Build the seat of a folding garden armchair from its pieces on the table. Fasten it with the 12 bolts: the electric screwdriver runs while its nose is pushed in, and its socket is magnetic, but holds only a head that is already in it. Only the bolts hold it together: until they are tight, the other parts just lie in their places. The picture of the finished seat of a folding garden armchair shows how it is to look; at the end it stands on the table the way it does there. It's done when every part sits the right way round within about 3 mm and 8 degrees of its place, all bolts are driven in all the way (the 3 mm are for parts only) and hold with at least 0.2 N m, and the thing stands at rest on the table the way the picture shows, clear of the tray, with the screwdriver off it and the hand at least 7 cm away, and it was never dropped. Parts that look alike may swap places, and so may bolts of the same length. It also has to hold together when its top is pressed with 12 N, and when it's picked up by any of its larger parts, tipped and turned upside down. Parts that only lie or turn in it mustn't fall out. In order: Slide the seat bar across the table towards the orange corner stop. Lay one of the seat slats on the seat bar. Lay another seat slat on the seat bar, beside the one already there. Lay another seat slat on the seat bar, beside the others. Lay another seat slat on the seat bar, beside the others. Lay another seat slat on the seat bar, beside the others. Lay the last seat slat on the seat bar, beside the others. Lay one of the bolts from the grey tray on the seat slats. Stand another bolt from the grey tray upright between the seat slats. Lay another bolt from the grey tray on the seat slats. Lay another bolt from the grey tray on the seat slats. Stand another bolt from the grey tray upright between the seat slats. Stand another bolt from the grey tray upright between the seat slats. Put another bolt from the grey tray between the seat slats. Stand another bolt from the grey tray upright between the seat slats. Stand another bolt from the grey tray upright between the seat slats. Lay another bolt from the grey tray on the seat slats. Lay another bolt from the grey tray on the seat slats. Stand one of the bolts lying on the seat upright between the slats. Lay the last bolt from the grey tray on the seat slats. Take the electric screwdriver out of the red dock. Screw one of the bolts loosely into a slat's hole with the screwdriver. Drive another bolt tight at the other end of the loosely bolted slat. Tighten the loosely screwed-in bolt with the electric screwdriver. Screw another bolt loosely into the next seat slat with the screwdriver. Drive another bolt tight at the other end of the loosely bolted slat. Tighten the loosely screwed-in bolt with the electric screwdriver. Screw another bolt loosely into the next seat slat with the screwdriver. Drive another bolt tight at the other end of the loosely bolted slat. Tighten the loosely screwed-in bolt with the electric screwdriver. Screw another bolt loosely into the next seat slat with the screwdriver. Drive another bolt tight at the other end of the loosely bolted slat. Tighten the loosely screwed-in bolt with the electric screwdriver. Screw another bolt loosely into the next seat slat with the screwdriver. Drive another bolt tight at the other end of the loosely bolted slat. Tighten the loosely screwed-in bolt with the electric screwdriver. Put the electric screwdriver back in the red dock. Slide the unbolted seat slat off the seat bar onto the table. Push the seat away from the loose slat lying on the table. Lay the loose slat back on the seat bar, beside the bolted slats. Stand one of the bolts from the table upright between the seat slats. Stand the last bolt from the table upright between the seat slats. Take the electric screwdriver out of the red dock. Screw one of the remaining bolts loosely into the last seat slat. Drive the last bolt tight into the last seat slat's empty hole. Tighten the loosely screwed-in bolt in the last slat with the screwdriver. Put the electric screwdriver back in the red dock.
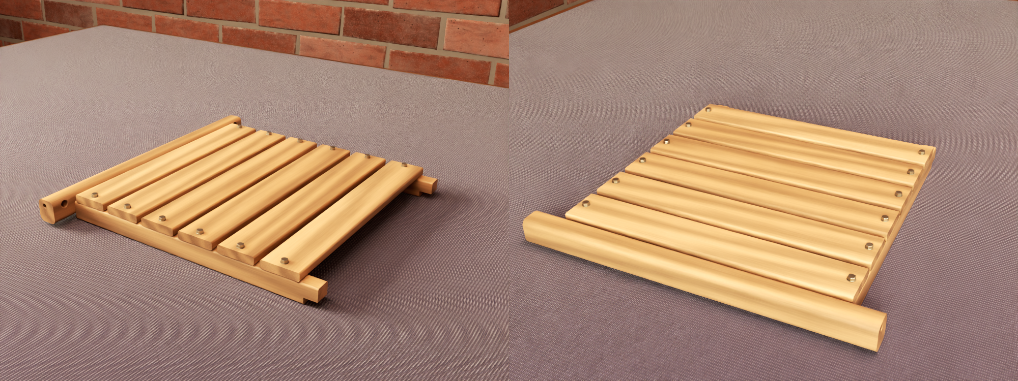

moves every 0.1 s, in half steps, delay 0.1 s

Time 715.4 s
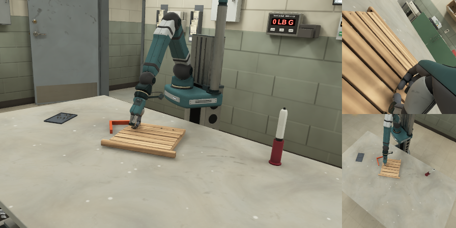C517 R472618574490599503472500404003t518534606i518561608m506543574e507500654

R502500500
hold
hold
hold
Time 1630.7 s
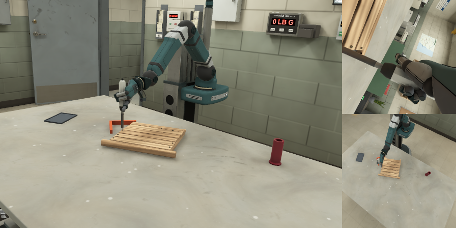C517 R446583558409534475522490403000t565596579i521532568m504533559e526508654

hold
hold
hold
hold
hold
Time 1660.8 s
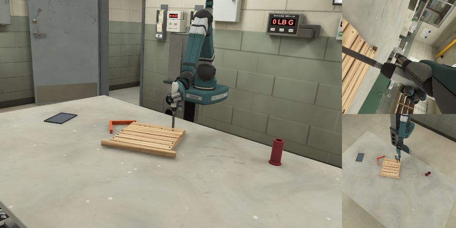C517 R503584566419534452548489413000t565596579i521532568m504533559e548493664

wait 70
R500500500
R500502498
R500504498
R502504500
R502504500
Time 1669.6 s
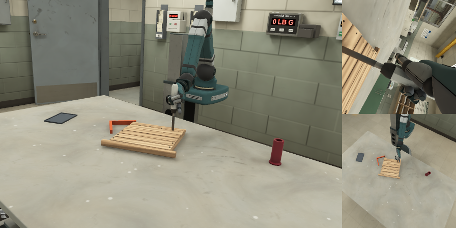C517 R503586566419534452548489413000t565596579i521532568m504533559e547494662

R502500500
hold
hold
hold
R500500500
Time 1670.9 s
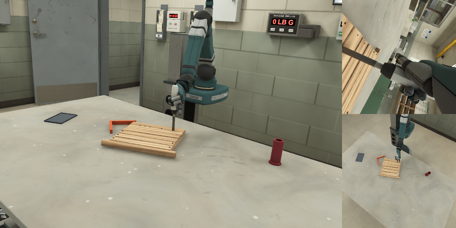C517 R503587566420535452548489413000t565596579i521532568m504534559e547494662

hold
R500498500
hold
hold
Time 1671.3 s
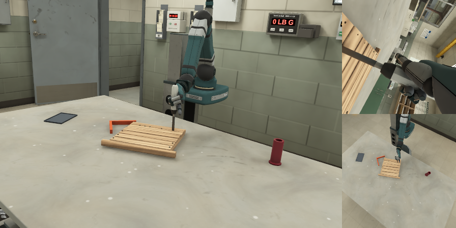C517 R503587566420534452548489413000t565596579i521532568m504534559e547494662

hold
hold
hold
hold
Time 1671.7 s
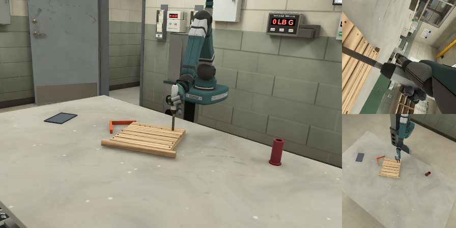C517 R503587566420534452548489413000t565596579i521532568m504534559e547494662

hold
hold
hold
hold
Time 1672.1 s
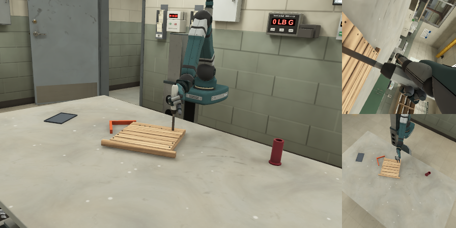C517 R503587566420534452548489413000t565596579i521532568m504534559e547494662

hold
hold
hold
hold
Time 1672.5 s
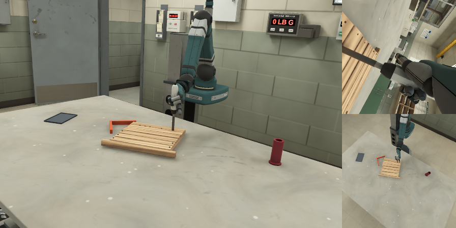C517 R503587566420534452548489413000t565596579i521532568m504534559e547494662

hold
hold
hold
hold
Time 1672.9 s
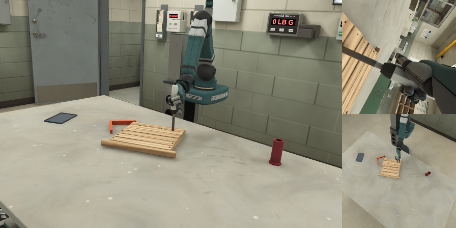C517 R503587566420534452548489413000t565596579i521532568m504534559e547494662

hold
hold
hold
hold
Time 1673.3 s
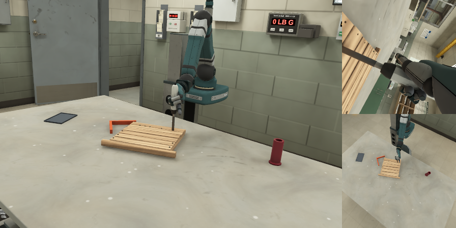C517 R503587566420534452548489413000t565596579i521532568m504534559e547494662

hold
hold
hold
hold
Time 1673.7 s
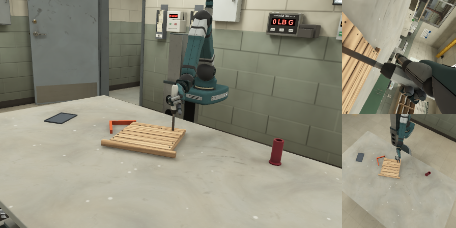C517 R503587566420534452548489413000t565596579i521532568m504534559e547494662

hold
hold
hold
hold
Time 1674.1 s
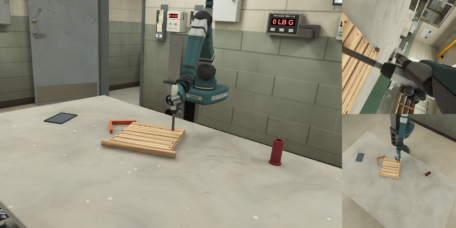C517 R503587566420534452548489413000t565596579i521532568m504534559e547494662

hold
hold
hold
hold
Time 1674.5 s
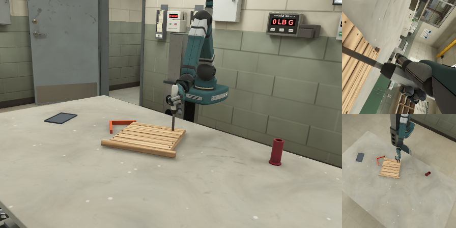C517 R503587566420534452548489413000t565596579i521532568m504534559e547494662

hold
hold
hold
hold
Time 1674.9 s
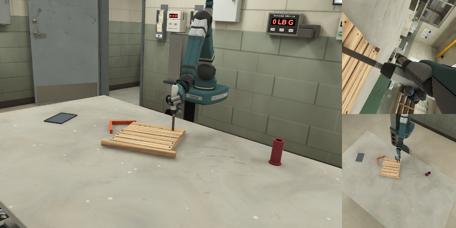C517 R503587566420534452548489413000t565596579i521532568m504534559e547494662

hold
hold
hold
hold
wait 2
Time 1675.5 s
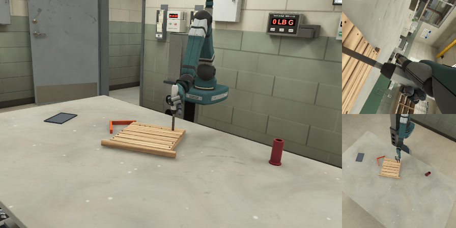C517 R503587566420534452548489413000t565596579i521532568m504534559e547494662

hold
hold
hold
hold
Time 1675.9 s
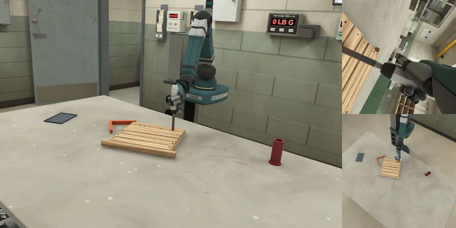C517 R503587566420534452548489413000t565596579i521532568m504534559e547494662

hold
hold
hold
hold
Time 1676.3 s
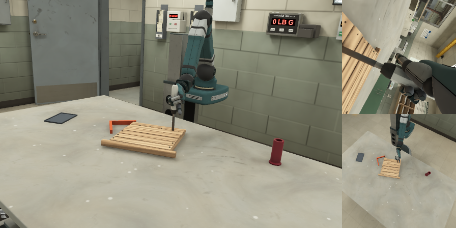C517 R503587566420534452548489413000t565596579i521532568m504534559e547494662

hold
hold
hold
hold
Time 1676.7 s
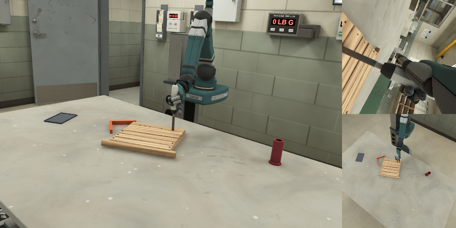C517 R503587566420534452548489413000t565596579i521532568m504534559e547494662

hold
hold
hold
R500490500
R500472502
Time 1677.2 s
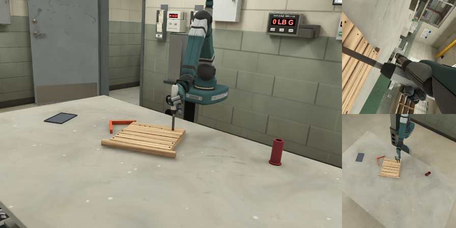C517 R503587566420534452548489413000t565596579i521532568m504534559e547494662

R502458496
R504456482500498500500
R506466458502496500500
R508482430502494500500
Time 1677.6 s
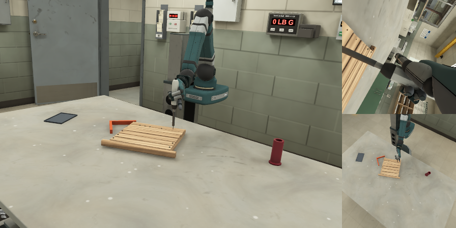C517 R503580565420534451548489413000t565596579i521532568m504534559e549492666

R510494412500494498500
R510500406500492498500
R512500414
R514504428500494500500
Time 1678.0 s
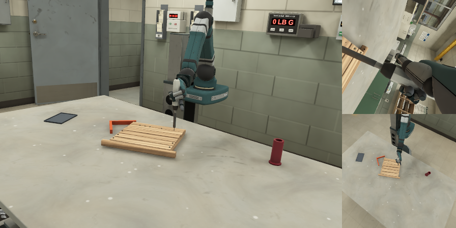C517 R504578548422535448552489415000t565596579i521532568m504534559e548496658

R514510450
R510512474
R506512492502498500500
R506508498
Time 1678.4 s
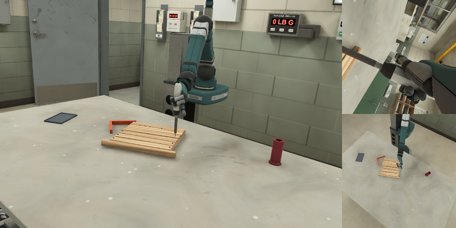C517 R505580537423534446554490417000t565596579i521532568m504534559e547501651

R504506500
R502504500
R500502502
hold
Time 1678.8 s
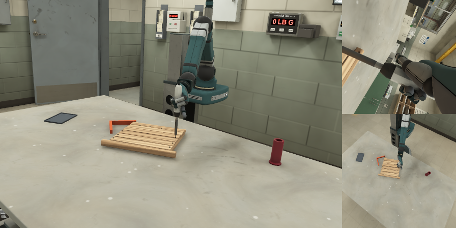C517 R506581537423534446555490417000t565596579i521532568m504534559e547502651

R502500500
hold
hold
hold
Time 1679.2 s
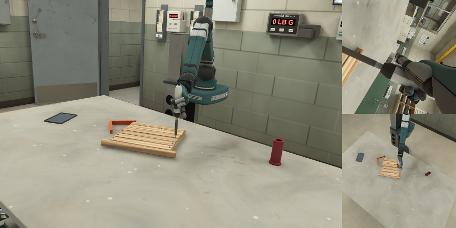C517 R506581537423534446555490417000t565596579i521532568m504534559e547502650

hold
hold
hold
hold
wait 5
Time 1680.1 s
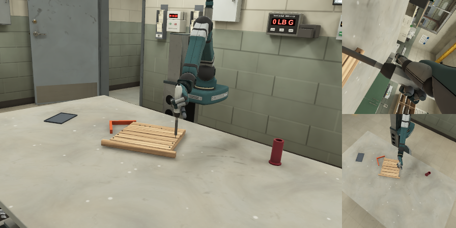C517 R506581537423534446555490417000t565596579i521532568m504534559e547502650

hold
hold
hold
hold
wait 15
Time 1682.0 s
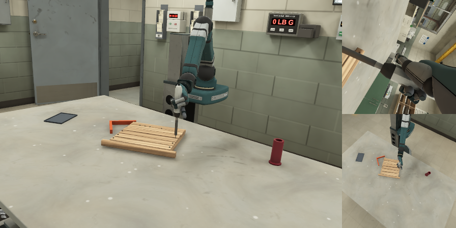C517 R506581537423534446555490417000t565596579i521532568m504534559e547502650

hold
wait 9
R500500500
hold
R498500500
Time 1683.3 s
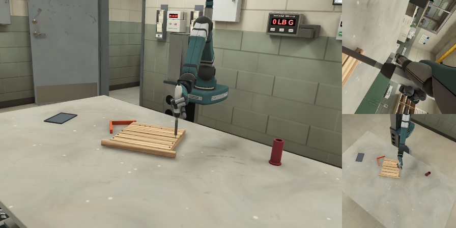C517 R506582537423534446555490417000t565596579i521532568m504534559e547502650

R500500500
R500502498
hold
hold
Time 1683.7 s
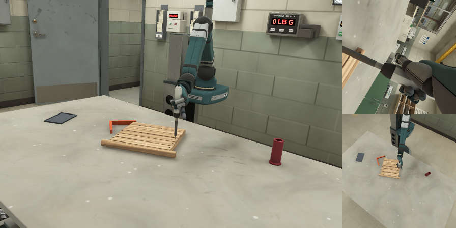C517 R506582536423534446555490417000t565596579i521532568m504534559e547502650

R502500500
hold
hold
hold
hold
